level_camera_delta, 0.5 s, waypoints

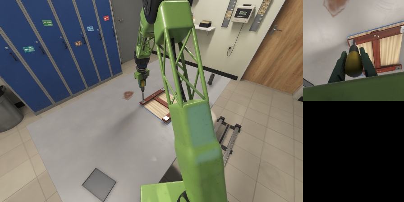R -74 566 805, -3 100 2, 71 1 70, 34. Base. Head -5 42. Camera 748, 0 67 74, 100 0 0

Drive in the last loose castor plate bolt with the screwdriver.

R498504500500500500488 B500500500 E501500
